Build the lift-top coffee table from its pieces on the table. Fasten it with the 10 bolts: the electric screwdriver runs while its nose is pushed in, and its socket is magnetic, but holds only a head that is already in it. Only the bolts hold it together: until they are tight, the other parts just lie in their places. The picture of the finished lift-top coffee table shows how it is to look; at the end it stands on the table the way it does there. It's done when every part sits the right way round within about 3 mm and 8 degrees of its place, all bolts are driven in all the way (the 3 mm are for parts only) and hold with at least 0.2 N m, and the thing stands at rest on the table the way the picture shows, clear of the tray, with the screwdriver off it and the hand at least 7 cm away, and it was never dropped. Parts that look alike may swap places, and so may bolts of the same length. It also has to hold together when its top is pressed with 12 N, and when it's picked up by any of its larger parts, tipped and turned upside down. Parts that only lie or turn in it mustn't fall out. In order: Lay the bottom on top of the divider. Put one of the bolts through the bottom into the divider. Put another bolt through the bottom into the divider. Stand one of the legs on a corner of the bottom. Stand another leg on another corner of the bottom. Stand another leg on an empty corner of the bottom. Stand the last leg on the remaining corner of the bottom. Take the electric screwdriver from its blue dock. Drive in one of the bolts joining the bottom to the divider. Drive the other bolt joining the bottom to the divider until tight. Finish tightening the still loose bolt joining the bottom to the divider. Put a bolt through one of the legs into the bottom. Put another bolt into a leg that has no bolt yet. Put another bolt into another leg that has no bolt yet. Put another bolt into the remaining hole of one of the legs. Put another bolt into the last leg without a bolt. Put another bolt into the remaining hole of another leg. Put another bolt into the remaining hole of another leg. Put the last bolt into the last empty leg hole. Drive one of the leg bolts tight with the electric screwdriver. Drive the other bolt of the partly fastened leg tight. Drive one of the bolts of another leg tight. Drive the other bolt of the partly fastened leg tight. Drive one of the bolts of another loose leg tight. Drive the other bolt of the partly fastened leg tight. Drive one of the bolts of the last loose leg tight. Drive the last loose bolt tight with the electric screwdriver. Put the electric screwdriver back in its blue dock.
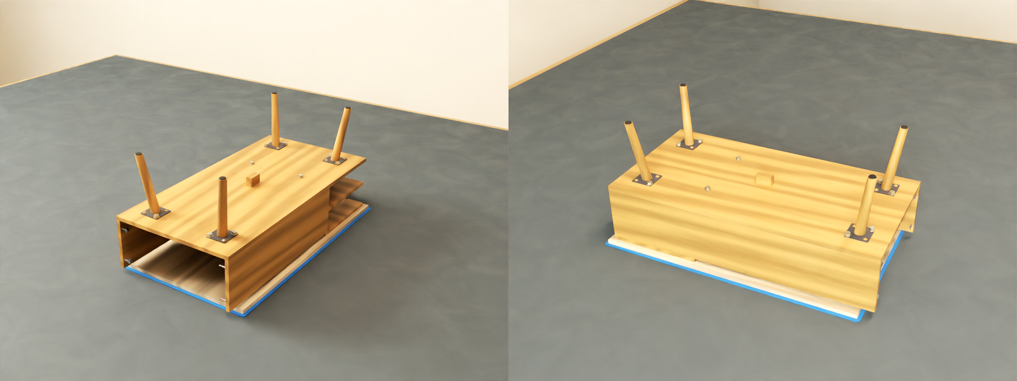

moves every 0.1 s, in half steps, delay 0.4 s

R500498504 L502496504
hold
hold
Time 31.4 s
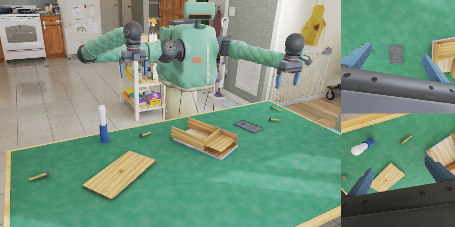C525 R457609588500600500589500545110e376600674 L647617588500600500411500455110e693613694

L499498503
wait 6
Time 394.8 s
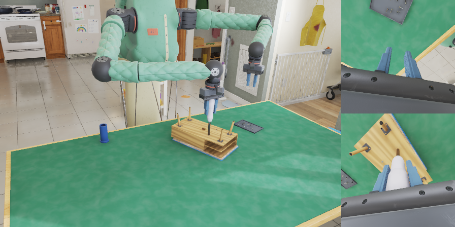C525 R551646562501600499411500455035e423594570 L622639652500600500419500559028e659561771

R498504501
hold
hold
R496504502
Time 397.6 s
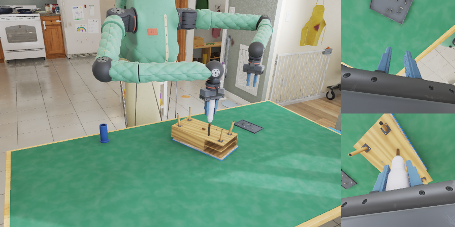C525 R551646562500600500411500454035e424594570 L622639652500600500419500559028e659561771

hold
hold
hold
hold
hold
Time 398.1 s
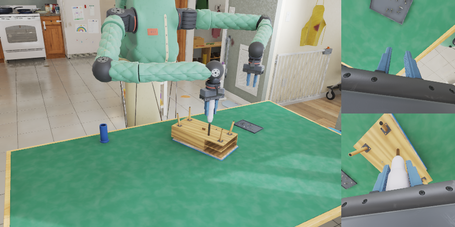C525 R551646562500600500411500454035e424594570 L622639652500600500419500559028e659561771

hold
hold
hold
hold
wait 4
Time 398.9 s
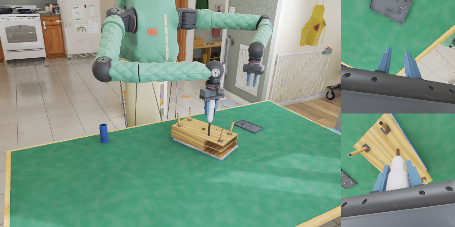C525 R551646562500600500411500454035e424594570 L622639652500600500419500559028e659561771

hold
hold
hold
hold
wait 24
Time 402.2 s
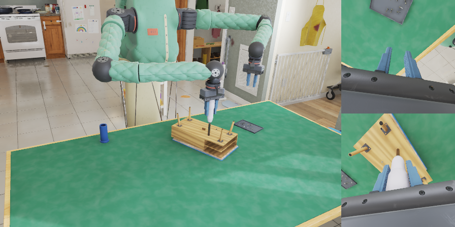C525 R551646562500600500411500454035e424594570 L622639652500600500419500559028e659561771

R496498502
R496490502
R497482504
R502470508
R512456521
R525458534
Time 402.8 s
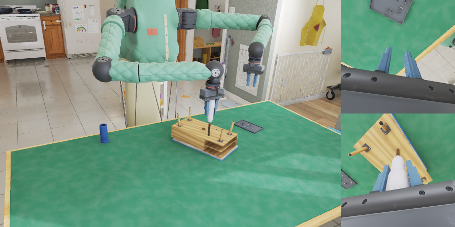C525 R551646562500600500411500454035e424594570 L622639652500600500419500559028e659561771

R539468548503500501500e556490502
R542482551
R540494547
R532504538
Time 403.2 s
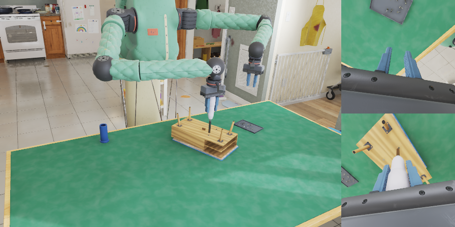C525 R552641563500600500411500455035e425592569 L622639652500600500419500558028e659561772

R518508524
R505506511
R500500504
R499496503
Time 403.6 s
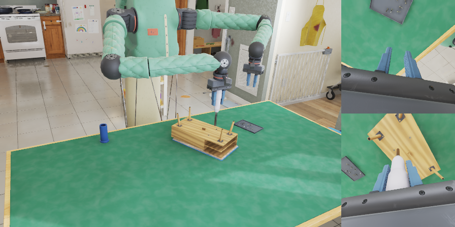C525 R561638574499600501411500455035e434591570 L622639652500600500419500559028e659561771

hold
hold
hold
hold
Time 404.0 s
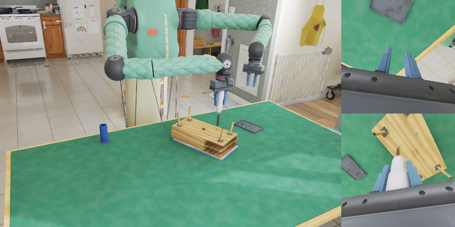C525 R564640577499600501411500455035e437592571 L622639652500600500419500559028e659561771

hold
hold
hold
hold
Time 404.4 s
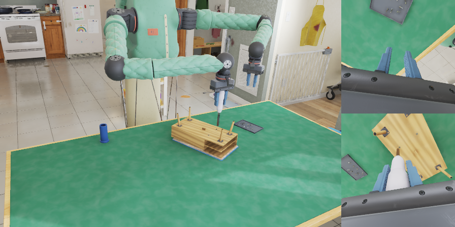C525 R564640577499600501411500455035e438592571 L622639652500600500419500558028e659561771

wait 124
R496498502
R496500500
R495502498
R495504498
R493506499
R493506499
R493506499
R495504498
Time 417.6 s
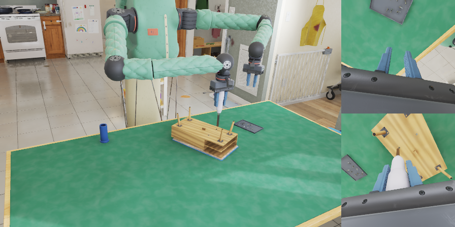C525 R564641577499600501411500455035e437592571 L622639652500600500419500559028e659561771

R496502500
R498500501
hold
hold
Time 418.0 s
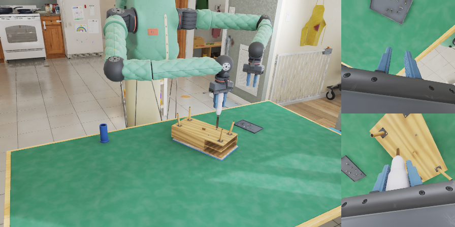C525 R563643576499600501411500455035e436593571 L622639652500600500419500559028e659561771

hold
hold
hold
hold
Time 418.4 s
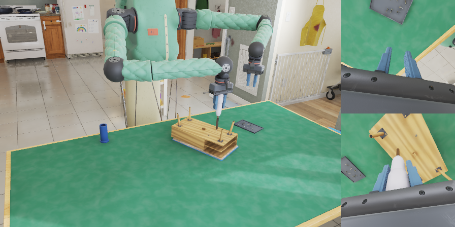C525 R563644576499600501411500455035e436594571 L622639652500600500419500559028e659561771

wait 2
R496496502
R496498502
R496500502
R496502502
R496504502
R496508502
R498510501
R498510501
hold
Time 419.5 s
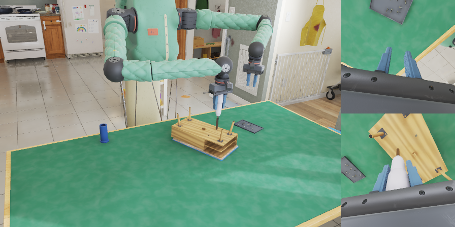C525 R563644576499600501411500455035e436594571 L622639652500600500419500559028e659561771

hold
R496506502
hold
hold
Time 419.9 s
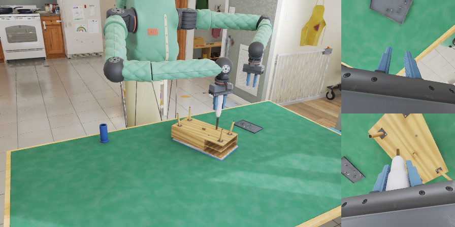C525 R563645576499600501411500455035e436594571 L622639652500600500419500559028e659561771

R495506504
hold
hold
R495506503
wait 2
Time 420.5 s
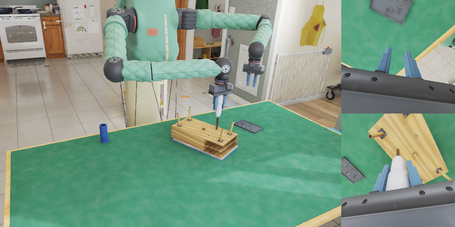C525 R563645576499600501411500455035e436594571 L622639652500600500419500559028e659561771

hold
hold
hold
hold
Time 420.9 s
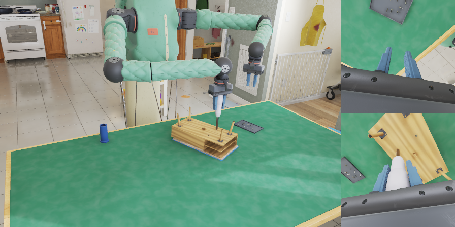C525 R563645576500600500411500455035e436594571 L622639652500600500419500559028e659561771

hold
hold
hold
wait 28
R497504504
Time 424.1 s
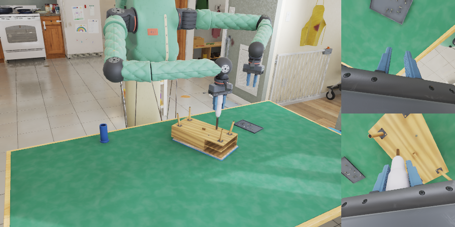C525 R563645576500600500411500455035e436594571 L622639652500600500419500559028e659561771

hold
hold
hold
hold
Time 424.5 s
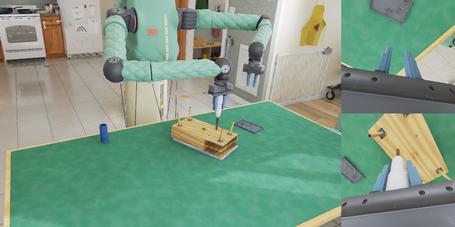C525 R563646576500600500411500455035e436595571 L622639652500600500419500559028e659561771

hold
hold
hold
hold
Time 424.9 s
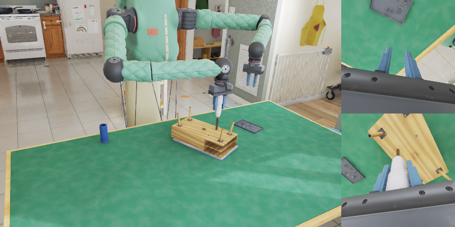C525 R563646576500600500411500455035e436594571 L622639652500600500419500559028e659561771

hold
hold
hold
hold
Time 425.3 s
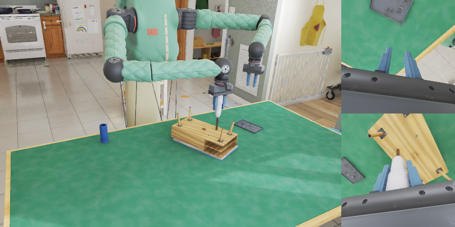C525 R563646576500600500411500455035e436594571 L622639652500600500419500559028e659561771

hold
hold
hold
hold
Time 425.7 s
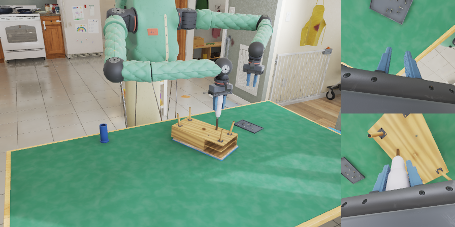C525 R563646576500600500411500455035e436595571 L622639652500600500419500559028e659561771

hold
hold
hold
hold
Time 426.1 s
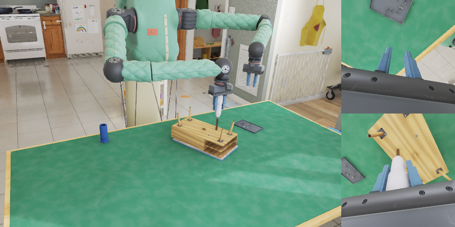C525 R563646576500600500411500455035e436595571 L622639652500600500419500559028e659561771

hold
hold
hold
hold
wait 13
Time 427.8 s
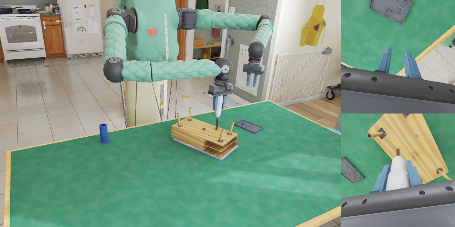C525 R563646576500600500411500455035e436595571 L622639652500600500419500559028e659561771

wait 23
R496504502
hold
R496504502
R496504502
R496506500
hold
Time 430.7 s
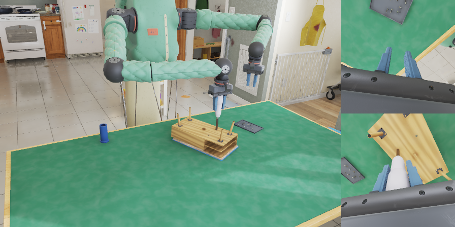C525 R563646576500600501411500455035e436595571 L622639652500600500419500559028e659561771

hold
R496504500
hold
R496506500
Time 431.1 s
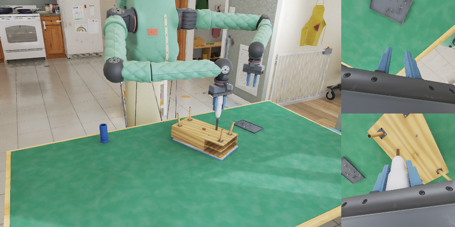C525 R563646576500600501411500455035e436595571 L622639652500600500419500559028e659561771

hold
hold
R496504502
hold
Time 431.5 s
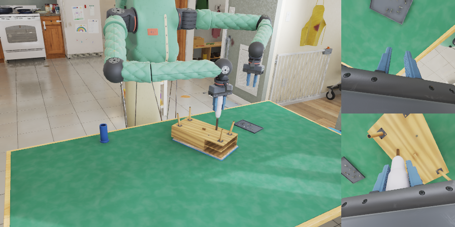C525 R563646576500600501411500455035e436595571 L622639652500600500419500559028e659561771

hold
R496506500
hold
hold
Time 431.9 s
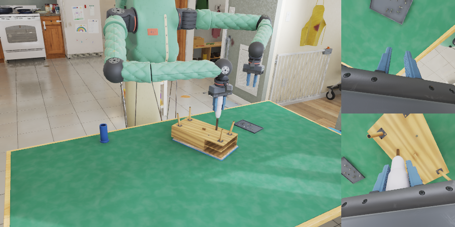C525 R563647576500600501411500455035e436595571 L622639652500600500419500559028e659561771

hold
hold
hold
R496506502
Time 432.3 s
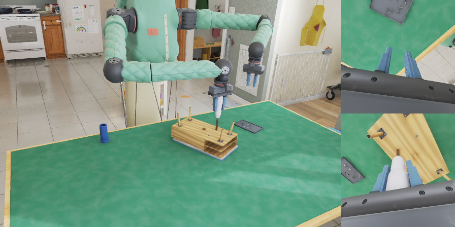C525 R563647576500600501411500455035e436595571 L622639652500600500419500559028e659561771

hold
hold
R496506500
hold
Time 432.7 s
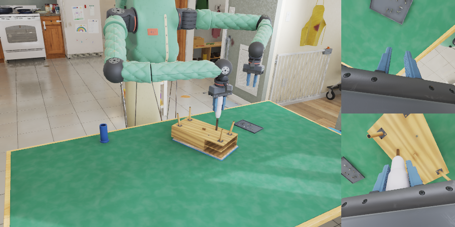C525 R563647576500600501411500454035e436595571 L622639652500600500419500559028e659561771

hold
hold
hold
hold
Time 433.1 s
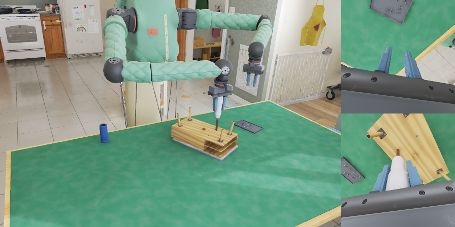C525 R563647576500600501411500455035e436595571 L622639652500600500419500559028e659561771

hold
hold
hold
hold
